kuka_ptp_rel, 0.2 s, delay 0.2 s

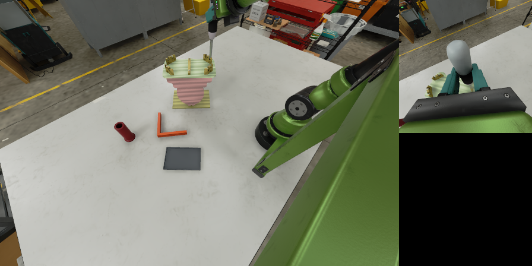R joints 13 -21 24 125 -54 34 -124, 398 12 1109, 81 -29 -51, -33 -94 0, 32. Camera 28 452 1291, 36 -36 -86, -71 -71 0

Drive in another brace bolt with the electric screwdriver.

PTP_REL {A1 0.20, A2 0.10, A3 0.36, A4 0.07, A5 -0.29, A6 -0.06, A7 0.49}
GRIP(22.5)
